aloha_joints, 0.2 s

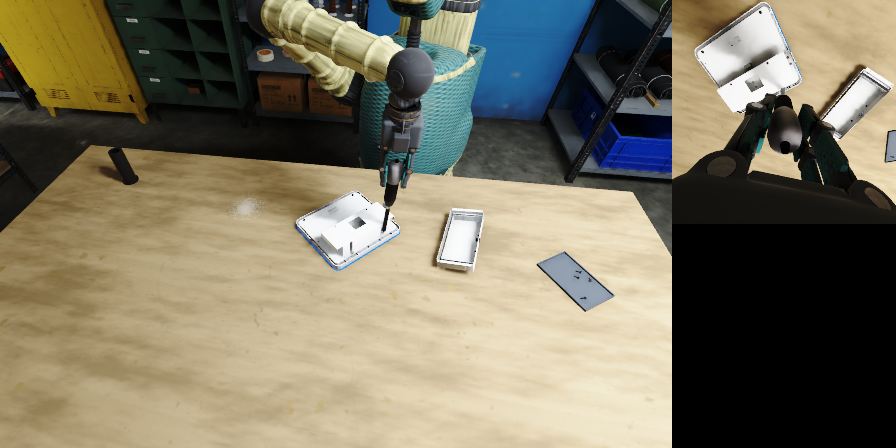R joints 133 5 79 86 -47 -88 -130, 602 226 223, 1 -1 -100, -44 90 -1, 32. Torso joints 302. Base. Camera 1209 475 750, -57 -38 -73, -55 83 -1
[2.327, 0.089, 1.380, 1.498, -0.828, -1.541, -2.277, 0.29, 0.302, 0.000, 0.000, 0.000]

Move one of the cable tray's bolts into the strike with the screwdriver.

[2.343, 0.081, 1.388, 1.459, -0.812, -1.571, -2.294, 0.00, 0.302, 0.000, 0.000, 0.000]
